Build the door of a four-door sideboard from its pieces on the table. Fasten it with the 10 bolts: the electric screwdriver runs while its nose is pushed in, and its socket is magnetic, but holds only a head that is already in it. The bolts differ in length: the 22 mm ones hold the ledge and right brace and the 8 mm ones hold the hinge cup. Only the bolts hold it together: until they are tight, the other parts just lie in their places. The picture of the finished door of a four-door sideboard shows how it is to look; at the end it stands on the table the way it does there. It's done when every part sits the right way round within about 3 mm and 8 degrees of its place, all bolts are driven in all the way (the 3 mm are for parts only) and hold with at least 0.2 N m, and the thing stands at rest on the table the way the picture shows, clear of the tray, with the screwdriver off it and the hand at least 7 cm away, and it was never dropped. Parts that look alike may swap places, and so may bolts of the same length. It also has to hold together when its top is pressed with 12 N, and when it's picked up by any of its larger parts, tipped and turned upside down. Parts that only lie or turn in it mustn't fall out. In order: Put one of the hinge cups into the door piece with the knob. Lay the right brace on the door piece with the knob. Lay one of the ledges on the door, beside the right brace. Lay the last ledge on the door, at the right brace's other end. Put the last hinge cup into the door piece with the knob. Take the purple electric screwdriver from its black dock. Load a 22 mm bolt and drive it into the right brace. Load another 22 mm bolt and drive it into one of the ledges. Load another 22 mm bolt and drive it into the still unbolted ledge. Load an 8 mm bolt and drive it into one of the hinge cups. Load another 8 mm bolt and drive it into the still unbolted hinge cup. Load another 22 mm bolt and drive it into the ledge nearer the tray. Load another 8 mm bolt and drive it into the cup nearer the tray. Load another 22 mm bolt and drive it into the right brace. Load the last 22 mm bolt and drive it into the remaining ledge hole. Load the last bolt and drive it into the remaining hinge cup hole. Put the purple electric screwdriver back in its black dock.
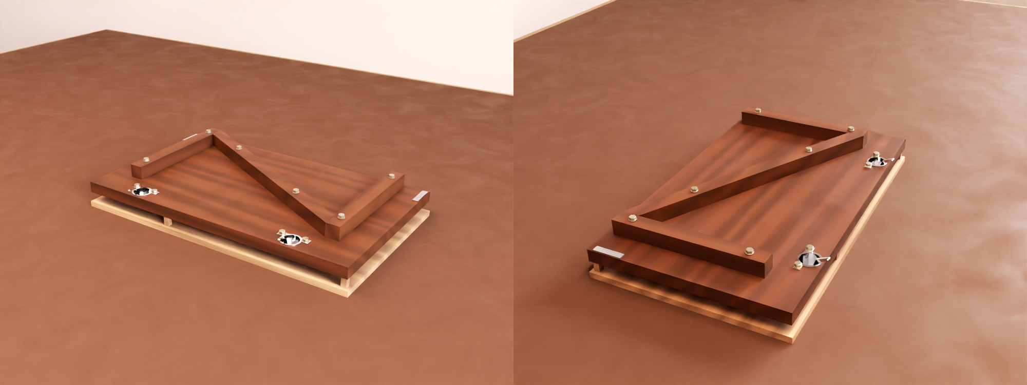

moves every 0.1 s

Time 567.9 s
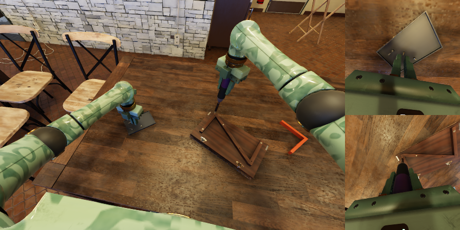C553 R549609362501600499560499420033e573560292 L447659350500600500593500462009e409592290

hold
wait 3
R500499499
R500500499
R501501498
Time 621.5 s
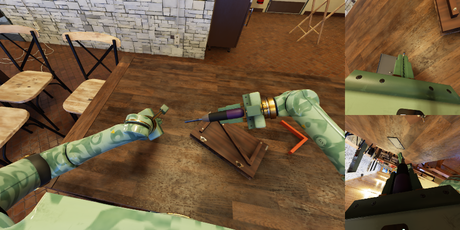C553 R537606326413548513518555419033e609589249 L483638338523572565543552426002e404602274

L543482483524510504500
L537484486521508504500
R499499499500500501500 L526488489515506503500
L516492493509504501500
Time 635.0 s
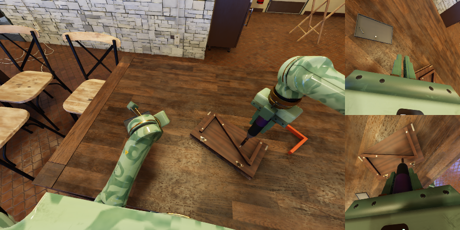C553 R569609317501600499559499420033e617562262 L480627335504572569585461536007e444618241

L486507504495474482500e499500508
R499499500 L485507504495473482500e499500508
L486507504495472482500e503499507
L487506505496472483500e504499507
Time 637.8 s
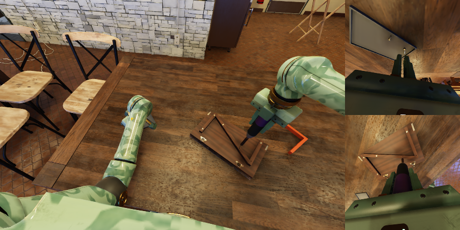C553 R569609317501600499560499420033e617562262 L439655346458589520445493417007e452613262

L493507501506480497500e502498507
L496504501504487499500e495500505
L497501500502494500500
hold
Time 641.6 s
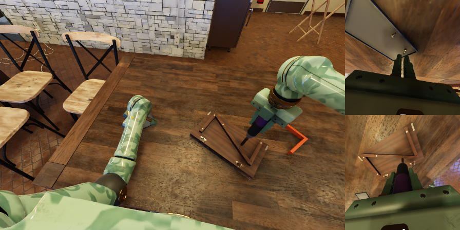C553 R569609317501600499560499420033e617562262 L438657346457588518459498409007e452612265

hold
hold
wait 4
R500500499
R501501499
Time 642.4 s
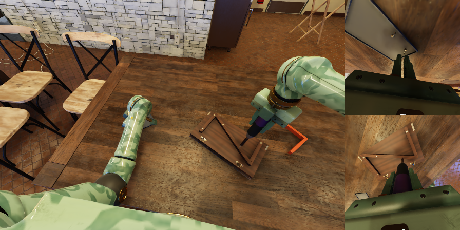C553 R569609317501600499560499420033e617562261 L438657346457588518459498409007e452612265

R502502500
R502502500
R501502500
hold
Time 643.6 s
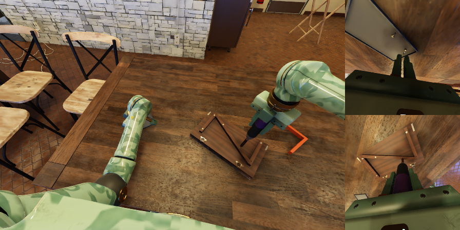C553 R569612316501600499559499420033e617564261 L438657346457588518459498409007e452612265

hold
R500499500
hold
hold
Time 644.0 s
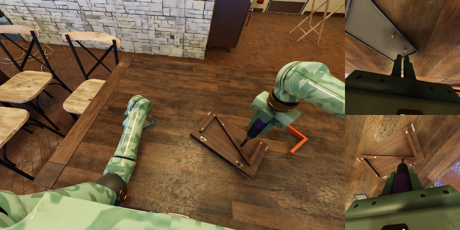C553 R569612317501600499560499420033e617564260 L438657346457588518459498409007e452612265

R500499499
R500501499
R500503500
R499503500
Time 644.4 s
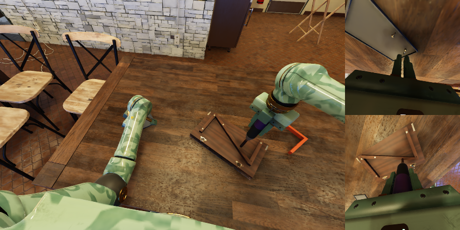C553 R569613317500600499560499420033e617564260 L438657346457588518459498409007e452612265

R499502500
R500502499
R500502499
R500502499
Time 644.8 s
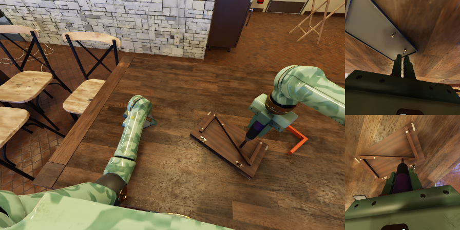C553 R569615317500600499559499420033e617565260 L438657346457588518459498409007e452612265

R500502500
hold
hold
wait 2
Re501494501
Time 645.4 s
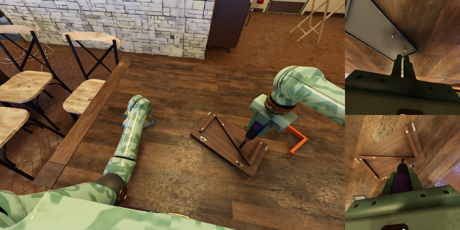C553 R569615317500600499560499420033e617566260 L438657346457588518459498409007e452612265

R500502499
R500503499 L500500500
R500503499 L500502499
R500503500 L500503499
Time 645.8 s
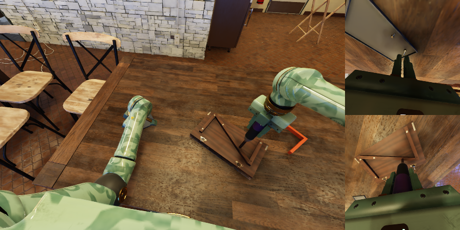C553 R569616317500600499560499420033e617565260 L438658346457588518460498409007e452612265

R500504500 L500504498
L500504498
R500503499 L500505499
R500504499 L500505500
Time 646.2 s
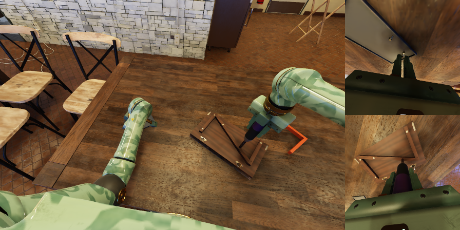C553 R570616317501600499560499420033e617565260 L438660345457588518460498409007e451613264

L500505500
L500503500
L500502500
R500504500 L500502500
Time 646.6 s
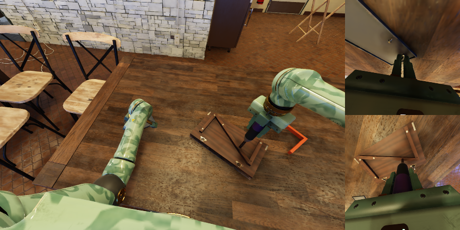C553 R570617317500600499560499420033e617565260 L438661345457588518460498409007e451613264

hold
L500500500
hold
hold
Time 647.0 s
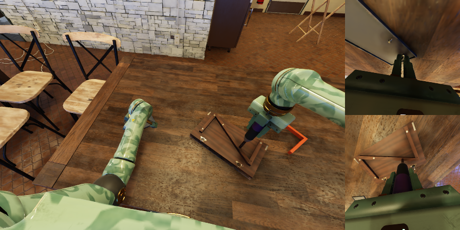C553 R570617317500600499560499420033e617565261 L438661345457588518460498409007e451613264

hold
hold
hold
R500504499
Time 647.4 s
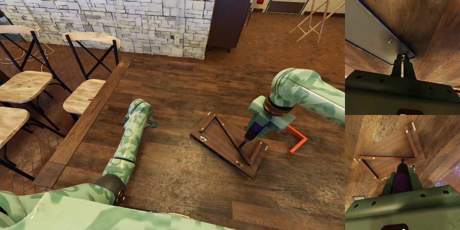C553 R570617317500600499560499420033e617565261 L438661345457588518460498409007e451613264

hold
hold
R500504500
hold
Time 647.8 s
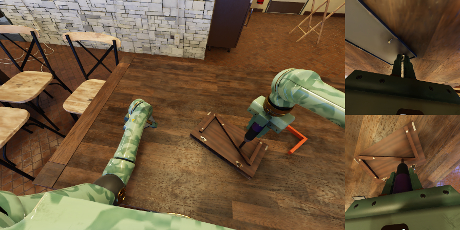C553 R570617317500600499559499420033e617565260 L438661345457588518460498409007e451613264

hold
R500505499
hold
hold
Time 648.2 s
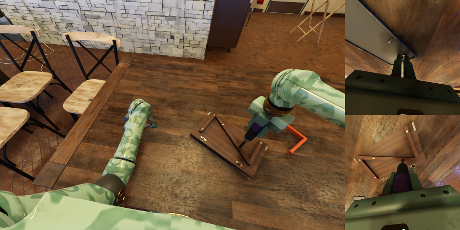C553 R570617317501600499560499420033e617565260 L438661345457588518459498409007e451613264

hold
hold
hold
hold
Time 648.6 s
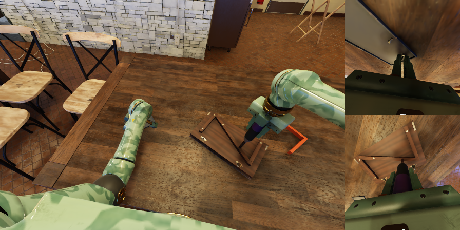C553 R570617317500600499560499420033e617565260 L438661345457588518460498409007e451613264

hold
hold
hold
R500505500
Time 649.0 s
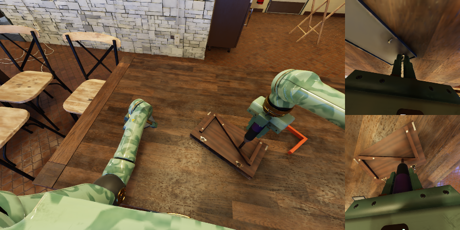C553 R570617317500600499560499420033e617566260 L438661345457588518460498409007e451613264

hold
hold
hold
R500504499
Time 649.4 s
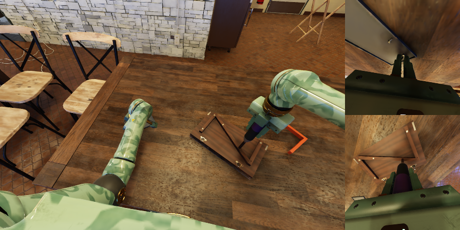C553 R570618317500600499560499420033e617566261 L438661345457588518460498409007e451613264

hold
hold
R500505500 L500500500500500500493
hold
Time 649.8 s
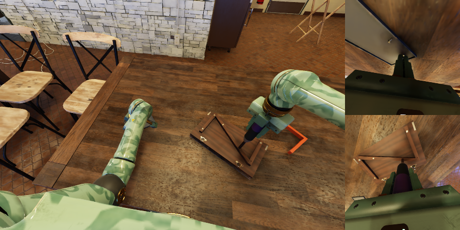C553 R570618317501600499560499420033e617566260 L438661345457588518460498409002e451613264

hold
hold
L501498501
L501494501
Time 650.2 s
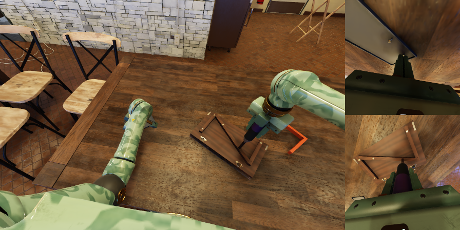C553 R570618317501600499560499420033e617566260 L438660346457588518459498409002e451613264

L501489501
L500484501
L500483500
R500504499 L501486500
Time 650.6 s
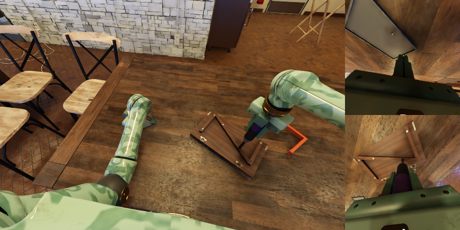C553 R570618317500600499560499420033e617566260 L438654346457589518459499409002e453612264

L501491500
hold
hold
hold
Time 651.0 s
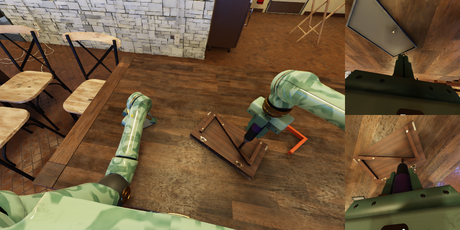C553 R570618317501600499560499420033e617566260 L438653346457588518459498409002e454612265

hold
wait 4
R500501500
R500498499
R502498497502500502500
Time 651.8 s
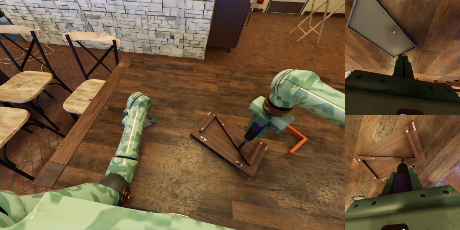C553 R569617317501600499560499420033e617565260 L438653346457588518459498409002e454612264

R505500494504500504500
R507500492505500505500
R507501492505500505500
R507501492505500506500
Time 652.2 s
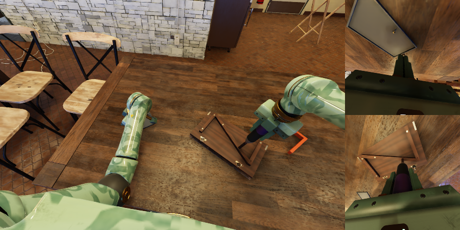C553 R572617314493599507559510420033e621566252 L438652346457588518459498409002e454612265

R508501492505500506500
R508502491505500507500
R509503491506500507500
R508503491505500506500
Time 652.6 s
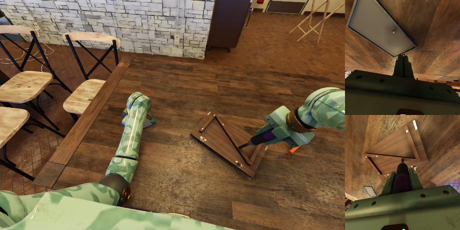C553 R576618311482597517557525422033e627565239 L438653346457588518459498409002e454612264

R507503492504500505500
R506503493504500505500
R506503494503500505500
R504498494503500503500
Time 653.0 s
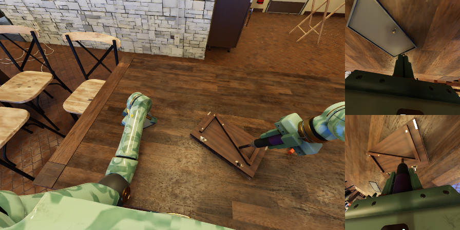C553 R579619308473593525554536424033e630561230 L438652346457588518459498409002e454612265

R503491495502500502500
R502483497501500502500
R501480499
R500483499
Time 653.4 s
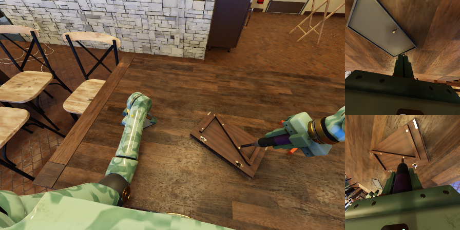C553 R580613307471592527553539425033e631557227 L438652346457588518459498409002e454612264

R500488500
R500494500
R500497500
R500498499501500500500
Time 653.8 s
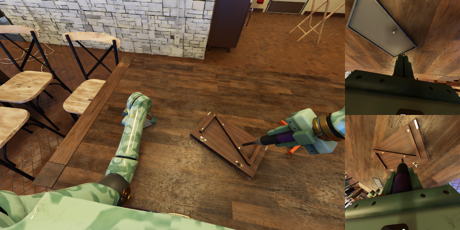C553 R580611307471592527553539425033e631556227 L438653346457588518459498409002e454612264

hold
hold
R499499500
hold
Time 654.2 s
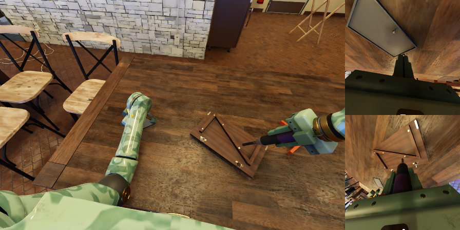C553 R580610306471592528553539425033e631556226 L438653346457588518459498409002e454612264

hold
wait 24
R497499500501500501500 L501498500501500498500
R491499501502499501500 L505496500503501495500e492503496
R481500502503498502500 L512494499507502489500
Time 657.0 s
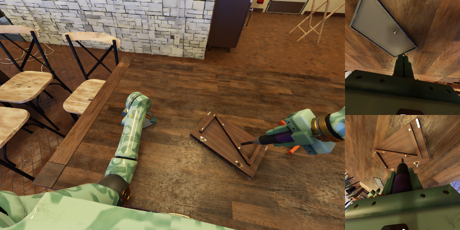C553 R578611307470591529553541426033e631557227 L439652346460589520459502409002e453612264

R468502503505497504500 L518491497512503482500e486509480
R459503504508497505500 L525487496515504477500e482511475
R453504505509496505500 L530483495516505473500
R450503505509496506500 L531481495516506471500e489507470
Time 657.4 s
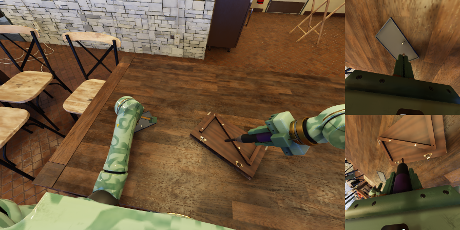C553 R562612309463586536554551433033e628565232 L450647345491591540460533415002e448616253

R449502505510496506500 L529481495515506472500
R449501505510496506500 L524483496512504477500
R450502504510496506500 L517487497508503483500
R450503504510496506500 L510493498505502490500
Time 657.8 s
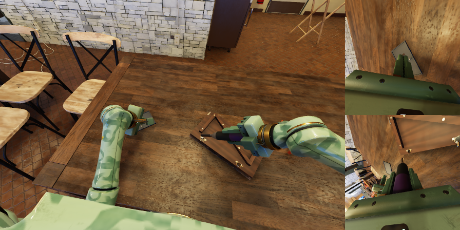C553 R540614311454577545553564445033e621578238 L461641344523580555470559425002e445618244

R449504505510496506500
R449504506510496505500
R450503506510497505500e465536508 L500499500
R451502505511497505500
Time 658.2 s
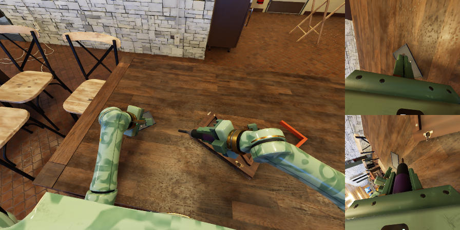C553 R518616314446566553550575458033e607593243 L463640343526579556472562427002e444618243

R450502504511497505500
R451502504510497505500
R454501504510497505500
R462501503509498504500
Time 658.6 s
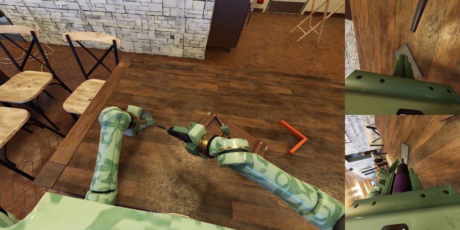C553 R497617316439553559546584472033e591605245 L463640343526579556472562427002e444618243

R474501502506499502500
R485501500503499502500
hold
R499499499
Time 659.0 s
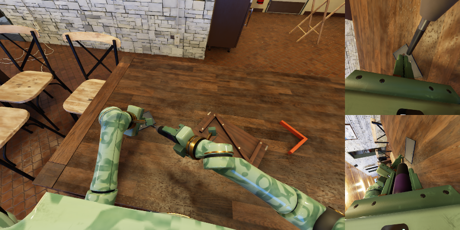C553 R490617316437548561544587477033e585608245 L463640343526579556472562427002e444618243

hold
hold
hold
hold
hold
hold
hold
hold
R500499500501500500500
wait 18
L500499499e495501499
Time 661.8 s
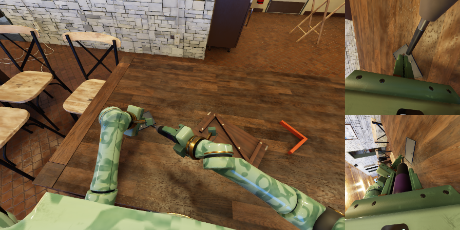C553 R490618317437548562544587477033e585608245 L463640343526579556472562427002e444618243

L500498496500500499500
L501498494501500499500e491501495
L502497491e489501493
L502496491
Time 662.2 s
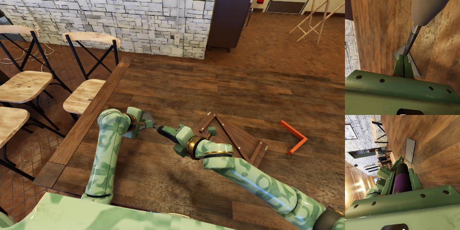C553 R490617317437548562544587478033e585608245 L463639341527578557472563427002e441619241

L502496493500500499500e496500495
L502498496
L502498498
L502498498500500501500
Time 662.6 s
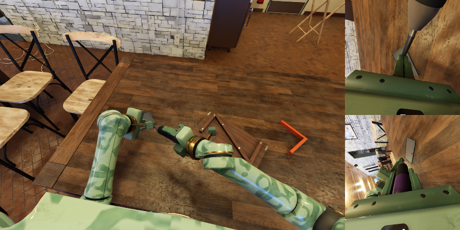C553 R490617317437548562544587478033e585608245 L464638339527578557473563427002e440619239

L501498498498501503500
L501498498497503503500
R500499500 L502498498497503502500
hold
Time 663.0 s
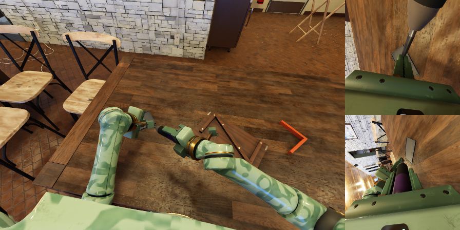C553 R490617316437548561544587478033e586608245 L464638339525581553468559426002e441618241

L503498498502499497500
L502498498505497495500
L502498498506496494500
L502499498504497495500
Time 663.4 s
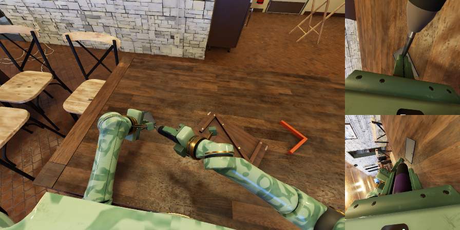C553 R490617316437548561544587477033e586608245 L464638339527576560476565428002e440619238

L500499500500500499500
L500499500497503502500
hold
L501499499499501501500
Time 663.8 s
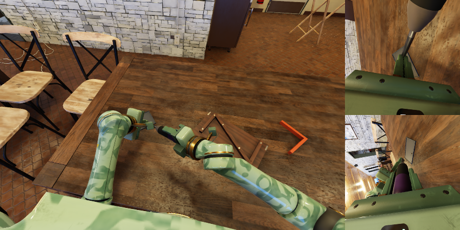C553 R490617316437548561544587477033e585608245 L464638339527577557473563427002e440619238

hold
L501499499500500500500
hold
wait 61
L501499500500500500518
